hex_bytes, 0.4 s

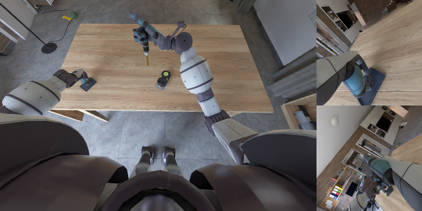R -128 344 455, -85 -6 -52, -53 2 85, 0, tips 86 116 98, 32 48 81, 7 45 74. L -567 727 490, -3 100 5, 38 6 -92, 0, tips 24 -50 133, 28 -65 135, 9 -55 83. Base. Camera 1504, 0 93 36, 100 0 0

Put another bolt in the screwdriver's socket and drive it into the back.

800800800800800800FFF800800800800800800800800800AB693D738A0B6F7A00FFF800800800800800800800800800800800800
